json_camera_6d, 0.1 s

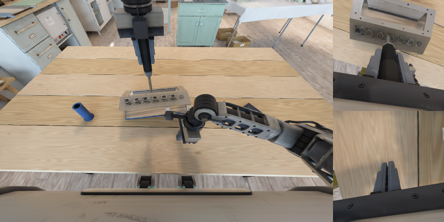R 54 111 479, -26 57 78, -10 -82 57, 2. L -64 -165 360, 0 57 82, 99 -10 7, 28. Base. Head 0 55. Camera 490, 0 -57 -82
{"right": {"position": [0.054, 0.111, 0.479], "rotation": [-0.961, -0.066, -0.270, -0.104, -0.817, 0.568], "gripper": 0.002}, "left": {"position": [-0.064, -0.165, 0.360], "rotation": [-0.125, -0.814, 0.567, 0.992, -0.104, 0.070], "gripper": 0.028}, "base": [0.000, 0.000, 0.000], "head": [0.000, 0.961]}

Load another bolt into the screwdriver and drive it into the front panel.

{"right": {"position": [0.056, 0.108, 0.475], "rotation": [-0.958, -0.053, -0.283, -0.121, -0.818, 0.563], "gripper": 0.000}, "left": {"position": [-0.064, -0.165, 0.359], "rotation": [-0.125, -0.814, 0.567, 0.992, -0.104, 0.070], "gripper": 0.000}, "base": [0.000, 0.000, 0.000], "head": [0.000, 0.960]}
